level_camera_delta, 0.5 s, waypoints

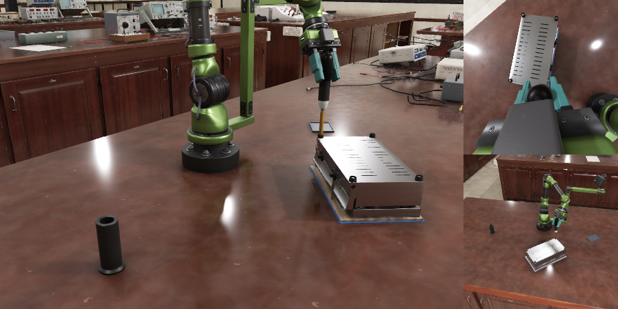R 251 213 1141, 19 85 -49, -93 -2 -38, 39. Camera 479, 0 35 94, 100 0 0

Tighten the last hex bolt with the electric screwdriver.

R500503500501500499490
